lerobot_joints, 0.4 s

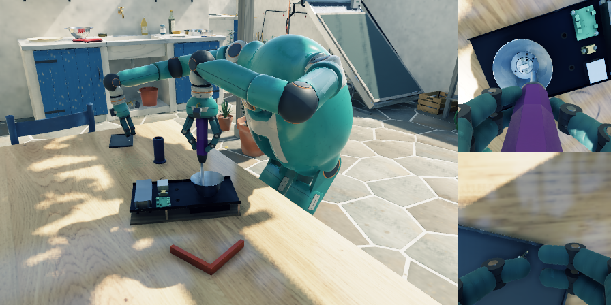R joints 59 71 -38 74 85 -94 -77, 490 -448 32, -18 9 -98, 2 100 9, 7, tips 0 -13 130, 12 11 131, -12 12 131. L joints 94 60 -56 115 -89 101 35, 443 144 186, 3 2 -100, 76 -65 1, 23, tips 0 20 145, 12 -20 146, -12 -19 146. Torso joints 428. Base. Camera 892 1031 590, -48 -78 -39, -86 52 1
{"right_j1.pos": 59.2, "right_j2.pos": 71.4, "right_j3.pos": -38.4, "right_j4.pos": 73.9, "right_j5.pos": 85.4, "right_j6.pos": -94.2, "right_j7.pos": -76.8, "right_grip.pos": 6, "right_thumb_x.pos": 0.0, "right_thumb_y.pos": -12.6, "right_thumb_z.pos": 129.7, "right_index_x.pos": 11.5, "right_index_y.pos": 11.4, "right_index_z.pos": 130.9, "right_middle_x.pos": -11.5, "right_middle_y.pos": 11.7, "right_middle_z.pos": 130.6, "left_j1.pos": 93.5, "left_j2.pos": 59.6, "left_j3.pos": -56.1, "left_j4.pos": 115.3, "left_j5.pos": -89.1, "left_j6.pos": 100.6, "left_j7.pos": 35.0, "left_grip.pos": 18, "left_thumb_x.pos": 0.0, "left_thumb_y.pos": 20.2, "left_thumb_z.pos": 145.2, "left_index_x.pos": 11.5, "left_index_y.pos": -19.9, "left_index_z.pos": 145.8, "left_middle_x.pos": -11.5, "left_middle_y.pos": -19.2, "left_middle_z.pos": 145.9, "t1.pos": 428.1, "forward.pos": 0.0, "left.pos": 0.0, "turn_left.pos": 0.0}

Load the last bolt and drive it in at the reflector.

{"right_j1.pos": 59.5, "right_j2.pos": 72.1, "right_j3.pos": -39.7, "right_j4.pos": 74.5, "right_j5.pos": 85.8, "right_j6.pos": -92.6, "right_j7.pos": -105.7, "right_grip.pos": 6, "right_thumb_x.pos": 0.0, "right_thumb_y.pos": -12.7, "right_thumb_z.pos": 129.6, "right_index_x.pos": 11.5, "right_index_y.pos": 11.1, "right_index_z.pos": 130.9, "right_middle_x.pos": -11.5, "right_middle_y.pos": 11.8, "right_middle_z.pos": 130.5, "left_j1.pos": 93.5, "left_j2.pos": 59.6, "left_j3.pos": -56.0, "left_j4.pos": 115.3, "left_j5.pos": -89.0, "left_j6.pos": 100.6, "left_j7.pos": 35.1, "left_grip.pos": 6, "left_thumb_x.pos": 0.0, "left_thumb_y.pos": 6.2, "left_thumb_z.pos": 140.1, "left_index_x.pos": 11.5, "left_index_y.pos": -8.1, "left_index_z.pos": 141.9, "left_middle_x.pos": -11.5, "left_middle_y.pos": -8.4, "left_middle_z.pos": 142.0, "t1.pos": 428.4, "forward.pos": -0.1, "left.pos": 0.0, "turn_left.pos": 0.0}
